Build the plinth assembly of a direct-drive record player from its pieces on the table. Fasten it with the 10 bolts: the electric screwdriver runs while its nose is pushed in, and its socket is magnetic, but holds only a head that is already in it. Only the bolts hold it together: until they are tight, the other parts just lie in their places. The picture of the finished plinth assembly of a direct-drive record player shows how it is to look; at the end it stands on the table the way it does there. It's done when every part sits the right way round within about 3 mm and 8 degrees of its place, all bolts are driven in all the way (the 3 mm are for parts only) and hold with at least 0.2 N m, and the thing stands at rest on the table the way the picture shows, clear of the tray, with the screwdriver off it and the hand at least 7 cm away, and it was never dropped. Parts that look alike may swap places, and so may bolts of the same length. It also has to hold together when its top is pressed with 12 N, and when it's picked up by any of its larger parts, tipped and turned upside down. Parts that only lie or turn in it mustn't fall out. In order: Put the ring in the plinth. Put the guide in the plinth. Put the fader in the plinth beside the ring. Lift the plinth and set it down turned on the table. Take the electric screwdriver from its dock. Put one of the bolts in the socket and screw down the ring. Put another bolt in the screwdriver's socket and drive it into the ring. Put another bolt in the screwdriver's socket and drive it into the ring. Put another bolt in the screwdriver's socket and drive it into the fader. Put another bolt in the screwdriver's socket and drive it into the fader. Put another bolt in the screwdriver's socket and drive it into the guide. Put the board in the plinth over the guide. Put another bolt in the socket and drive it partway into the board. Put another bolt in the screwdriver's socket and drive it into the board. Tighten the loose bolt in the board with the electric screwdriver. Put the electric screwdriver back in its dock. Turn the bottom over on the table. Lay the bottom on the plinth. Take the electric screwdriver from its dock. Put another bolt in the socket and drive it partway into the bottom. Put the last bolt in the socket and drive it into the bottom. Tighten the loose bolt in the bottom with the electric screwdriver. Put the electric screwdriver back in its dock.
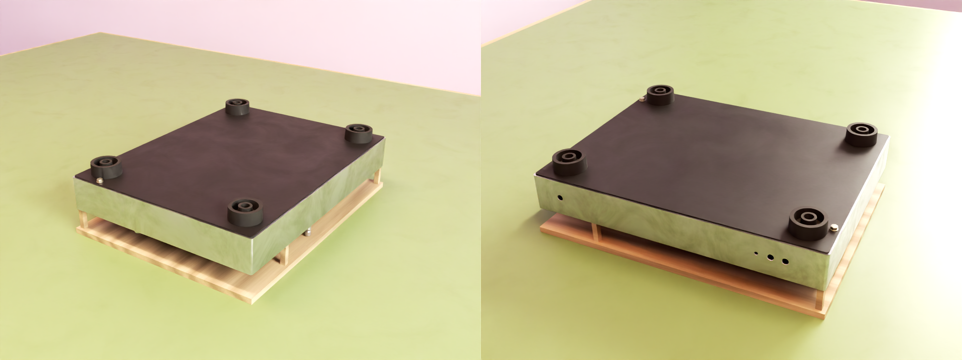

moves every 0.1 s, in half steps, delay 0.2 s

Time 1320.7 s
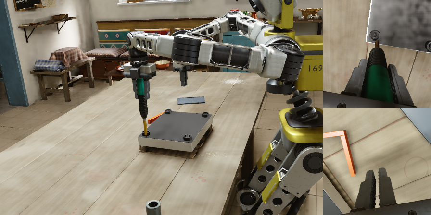C521 R518634669500600500558499582007e585563691 L473612567500600500590500455031e513557508

L500498504
hold
L500500500
L501500498
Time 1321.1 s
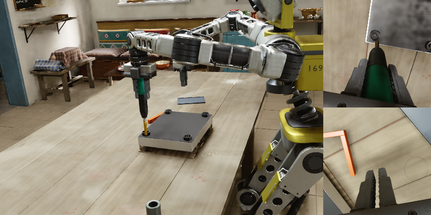C521 R518634669500600500558499582007e585563691 L473612568500600499590500456031e513557508

hold
hold
hold
hold
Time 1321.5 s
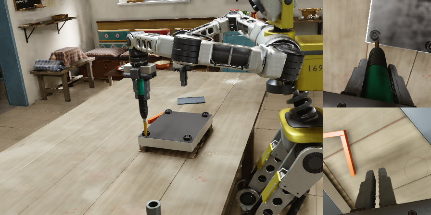C521 R518634669500600500558499582007e585563691 L473612568500600500590500455031e513557508

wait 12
L500502500
L500504500
L498504499
L496500500
L496500500
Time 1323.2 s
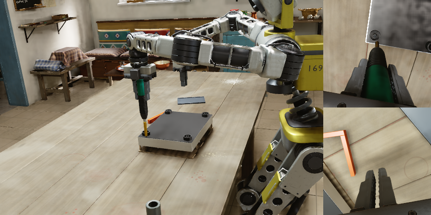C521 R518633669500600500558500582007e585563691 L473613568500600500590500455031e513558508

L496500500
hold
hold
L496500500
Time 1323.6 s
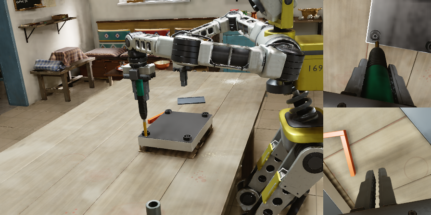C521 R518634669500600500558500582007e585563691 L473613568501600500590499455031e513558509

hold
hold
hold
L503500499
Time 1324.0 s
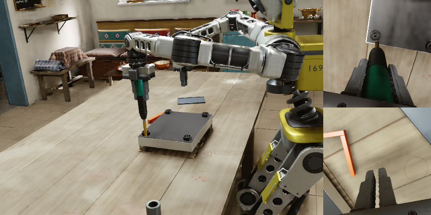C521 R518633669500600500558500582007e585563691 L472613568501600500590499455031e513558509

L509500500
hold
L502498501
hold
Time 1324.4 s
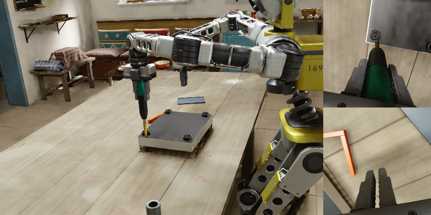C521 R518634669500600500558500582007e585563691 L473613568499600500590501456031e513558508

hold
hold
hold
hold
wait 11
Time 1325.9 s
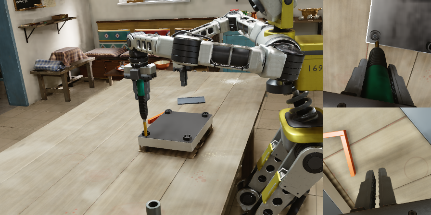C521 R518634669500600500558499582007e585563691 L473613568500600500590500455031e513558508

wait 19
L500500500
hold
L501498498
L504498495
hold
hold
L502500496
hold
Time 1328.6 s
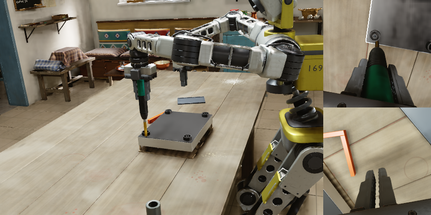C521 R518634669500600500558499582007e585563691 L474613567499600500590501456031e513558507

hold
L502500496
hold
L501500498
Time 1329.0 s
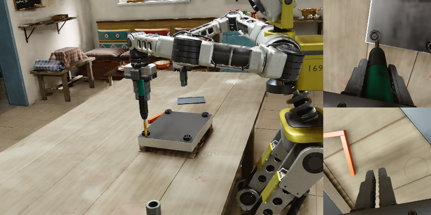C521 R518634669500600500558500582007e585563691 L474613567499600501590501455031e513558506

L498498504
L497498505
hold
hold
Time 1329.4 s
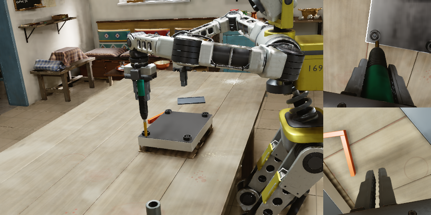C521 R518634669500600500558499582007e585563691 L473613567500600500590501456031e513558507

hold
hold
hold
hold
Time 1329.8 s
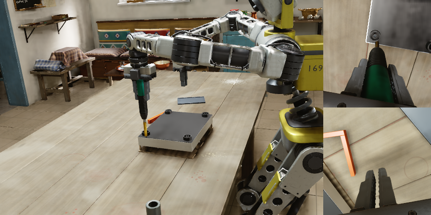C521 R518634669500600500558499582007e585563691 L473613568500600500590500455031e513558508

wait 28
L500502500
L500504500
L500506500
L500508500
L500508500
L500508500
hold
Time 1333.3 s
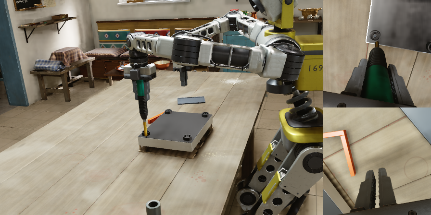C521 R518633669500600500558500582007e585563691 L473614568500600500590500456031e513558508

hold
L500508500
hold
hold
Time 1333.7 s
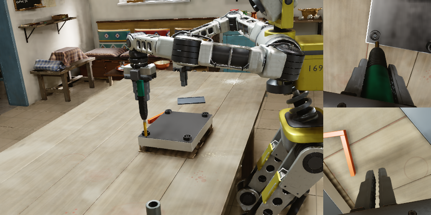C521 R518634669500600500558500582007e585563691 L473614568500600500590500456031e513558508

hold
L502510501
hold
hold
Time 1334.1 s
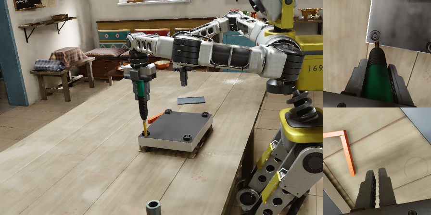C521 R518633669500600500558500582007e585563691 L473614568500600500590500456031e513558508

hold
hold
L500508500
hold
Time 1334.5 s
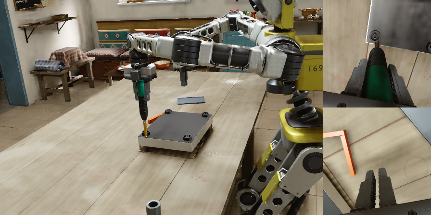C521 R518633669500600500558500582007e585563691 L473614568499600499590500456031e513558508

hold
L500510500
hold
hold
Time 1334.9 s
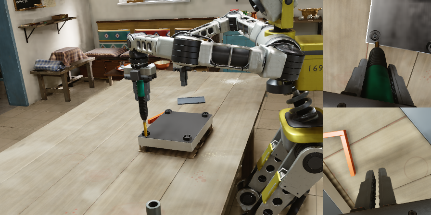C521 R518633669500600500558500582007e585563691 L473614568500600499590500456031e513558508

hold
hold
hold
hold
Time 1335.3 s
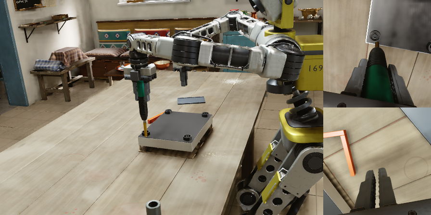C521 R518633669500600500558500582007e585563691 L473614568500600500590500456031e513559508

hold
hold
hold
hold
